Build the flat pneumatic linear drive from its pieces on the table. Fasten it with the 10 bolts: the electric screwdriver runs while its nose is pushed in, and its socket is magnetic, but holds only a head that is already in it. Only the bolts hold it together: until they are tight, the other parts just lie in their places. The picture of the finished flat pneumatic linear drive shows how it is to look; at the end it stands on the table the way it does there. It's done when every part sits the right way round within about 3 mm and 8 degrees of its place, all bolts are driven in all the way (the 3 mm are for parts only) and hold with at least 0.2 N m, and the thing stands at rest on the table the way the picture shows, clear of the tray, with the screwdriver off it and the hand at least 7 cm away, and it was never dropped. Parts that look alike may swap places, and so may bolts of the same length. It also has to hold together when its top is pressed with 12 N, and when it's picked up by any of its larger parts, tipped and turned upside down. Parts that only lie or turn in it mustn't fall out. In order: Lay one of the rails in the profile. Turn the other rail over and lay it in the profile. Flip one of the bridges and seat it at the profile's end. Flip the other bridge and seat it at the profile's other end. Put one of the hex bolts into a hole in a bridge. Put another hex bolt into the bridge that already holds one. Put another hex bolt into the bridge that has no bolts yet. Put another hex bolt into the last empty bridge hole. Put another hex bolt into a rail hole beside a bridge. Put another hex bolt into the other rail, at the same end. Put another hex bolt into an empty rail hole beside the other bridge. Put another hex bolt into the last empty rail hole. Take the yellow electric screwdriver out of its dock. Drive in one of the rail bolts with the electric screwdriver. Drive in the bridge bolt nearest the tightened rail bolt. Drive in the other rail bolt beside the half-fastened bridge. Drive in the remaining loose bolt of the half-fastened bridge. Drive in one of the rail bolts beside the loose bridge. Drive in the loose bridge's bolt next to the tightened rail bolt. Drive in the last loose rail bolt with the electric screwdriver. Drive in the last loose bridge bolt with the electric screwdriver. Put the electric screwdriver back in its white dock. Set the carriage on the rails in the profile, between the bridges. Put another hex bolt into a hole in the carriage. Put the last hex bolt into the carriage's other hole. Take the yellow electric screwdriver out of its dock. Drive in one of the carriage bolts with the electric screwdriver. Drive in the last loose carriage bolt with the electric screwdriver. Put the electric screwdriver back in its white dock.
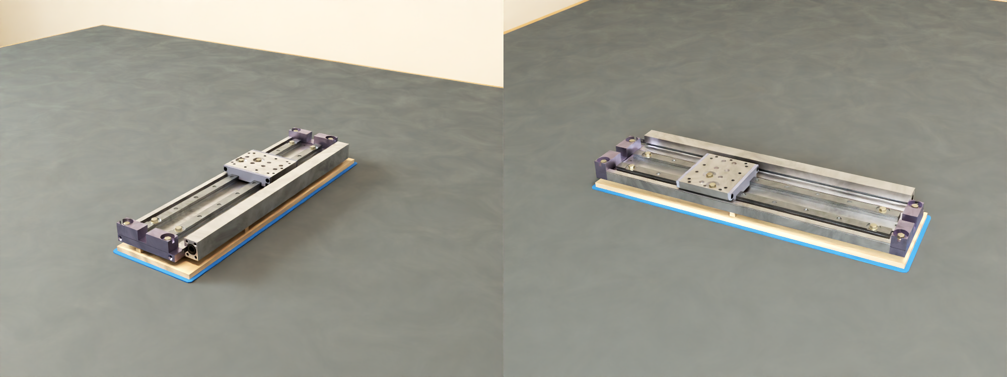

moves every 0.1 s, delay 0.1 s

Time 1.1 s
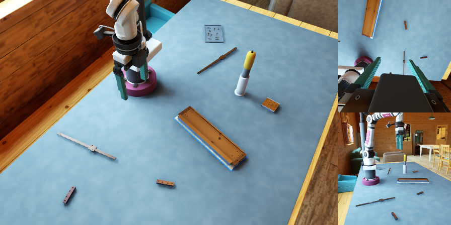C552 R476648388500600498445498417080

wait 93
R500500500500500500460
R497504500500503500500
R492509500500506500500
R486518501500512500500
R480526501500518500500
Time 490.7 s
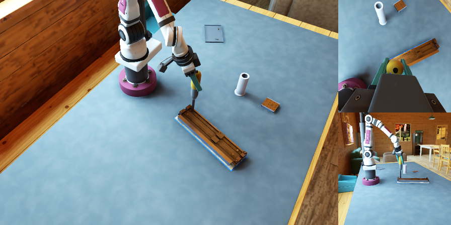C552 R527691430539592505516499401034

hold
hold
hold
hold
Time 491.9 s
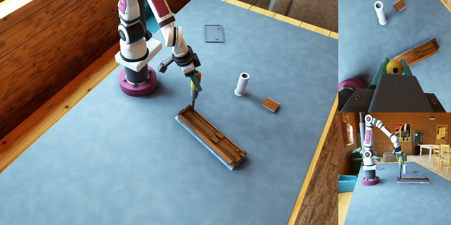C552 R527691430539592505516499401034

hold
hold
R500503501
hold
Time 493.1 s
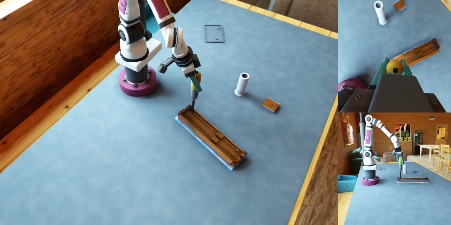C552 R527692430538592505516499401034

hold
hold
hold
R500503501
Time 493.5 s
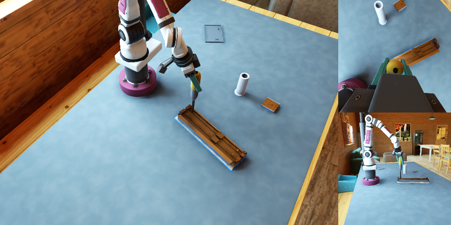C552 R527692430539592505516499401034

hold
R500503500
R500503500
hold
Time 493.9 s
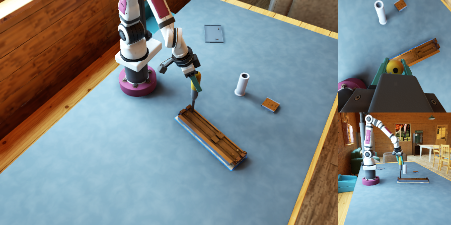C552 R527692430539592505517499401034

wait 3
R500503501
hold
hold
R500503500
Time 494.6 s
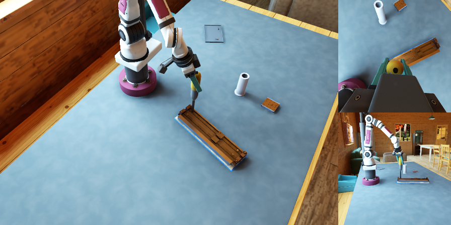C552 R527692430539592505516499401034

hold
hold
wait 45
R500502501
R500500501
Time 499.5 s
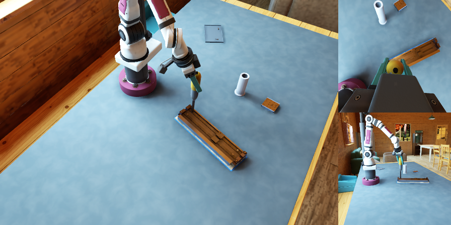C552 R527692430539592505516499401034

R500495501
R499491501
R498487504
R497485508
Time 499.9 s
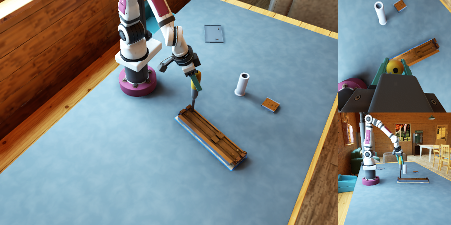C552 R527690430538592505516499401034

R496490512
R495498514
R496502512
R498503507
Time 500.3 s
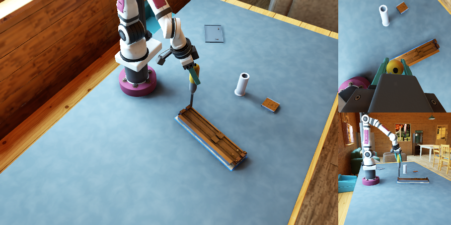C552 R525686435538592505516499401034

R499504503
R499504501
R500503500
R500503500
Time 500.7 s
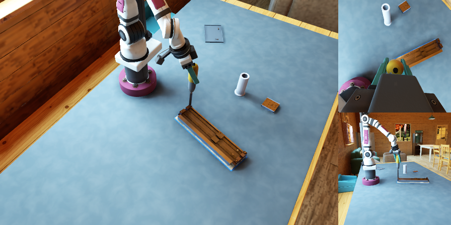C552 R525688436538592506516499401034

hold
R500503501
hold
R500503500
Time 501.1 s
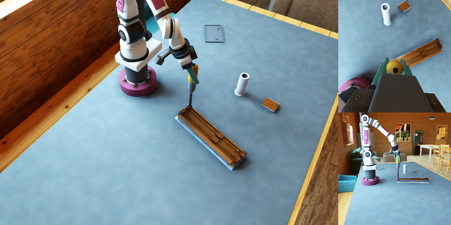C552 R525689436539592505516499401034

hold
R500503501
R500503501
hold
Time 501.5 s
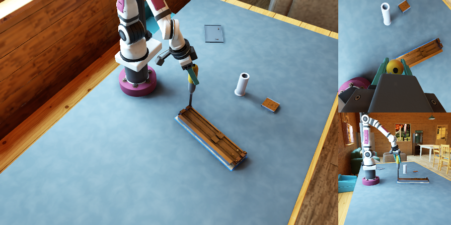C552 R525689436539592505516499401034

hold
R500503500
hold
hold
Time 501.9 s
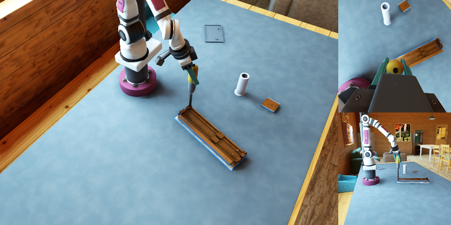C552 R525690436539592505516499401034

R500503501
hold
hold
hold
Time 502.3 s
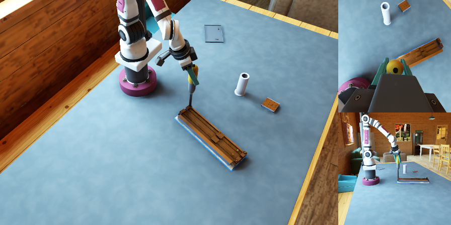C552 R525690436539592505516499401034

R500503500
hold
hold
hold
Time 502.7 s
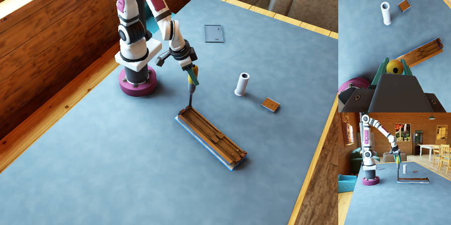C552 R525690436539592505516499401034

hold
hold
hold
hold
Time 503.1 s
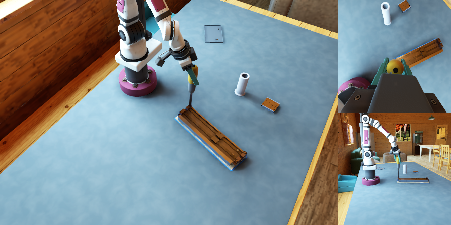C552 R525690436539592505516499401034

hold
hold
R500503501
hold
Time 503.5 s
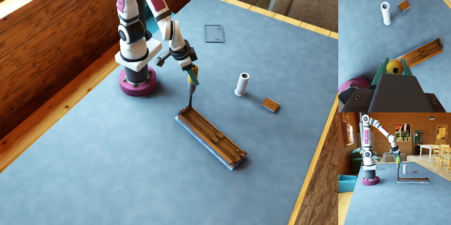C552 R525690436539592505516499401034

hold
hold
R500503500
hold
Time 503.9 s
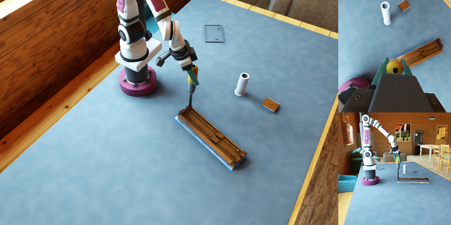C552 R525690436539592505516499401034

hold
hold
R500503501
hold
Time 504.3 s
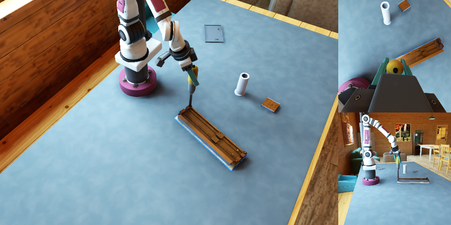C552 R525690436539592505516499401034

hold
hold
hold
hold
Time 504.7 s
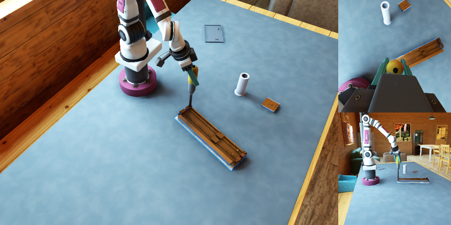C552 R525691436539592505516499401034

hold
hold
R500503501
hold
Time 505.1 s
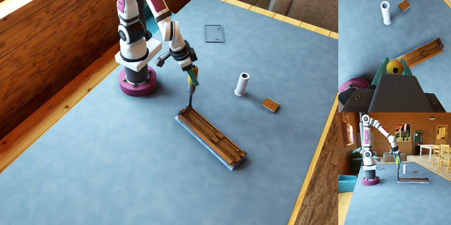C552 R525691436539592505516499401034

hold
hold
R500503500500500500500
hold
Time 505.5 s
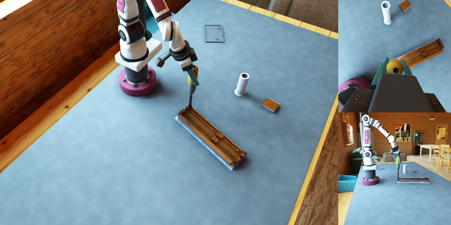C552 R525691436538592505517499401034

hold
hold
hold
R500503501
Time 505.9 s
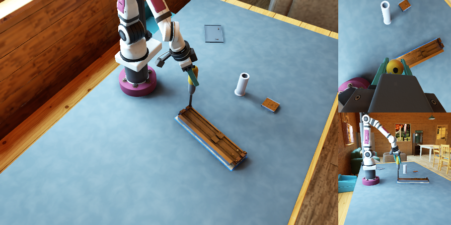C552 R525691436538592505516499401034

hold
hold
R500503500
hold
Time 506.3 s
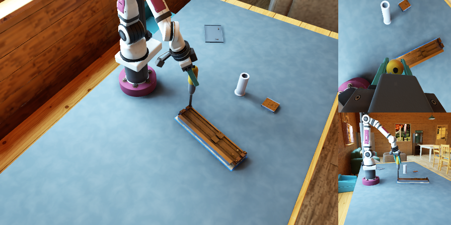C552 R525691436538592505516499401034

hold
hold
hold
hold
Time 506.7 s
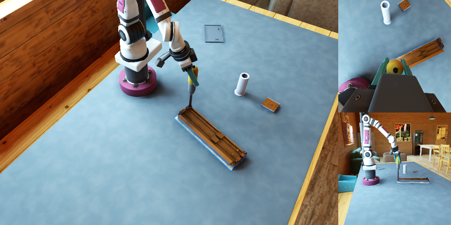C552 R525691436538592505516499401034

hold
hold
hold
hold
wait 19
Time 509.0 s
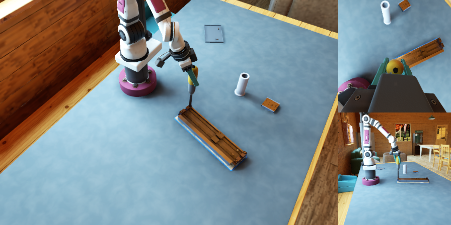C552 R525691436538592505516499401034

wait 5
R500501500
R500499500
R500495501
R499491500
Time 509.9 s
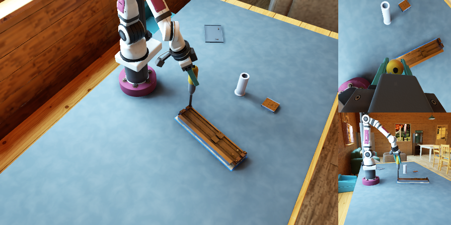C552 R525690436539592505516499401034

R498489495
R497488488
R495492481
R494497477
